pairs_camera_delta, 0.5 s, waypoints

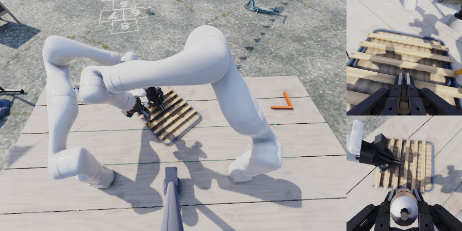R -132 -25 727, 30 19 94, 73 58 -35, 38. L -71 -53 928, 55 78 30, -62 62 -48, 6. Camera 811, 0 -52 -85

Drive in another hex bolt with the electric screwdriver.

R: position x=+1 y=-1 z=+1 rotation rx=-0.4 ry=+0.0 rz=-0.1 grip=-10 | L: position x=-1 y=+3 z=+5 rotation rx=+0.0 ry=-0.5 rz=+0.2 grip=+2
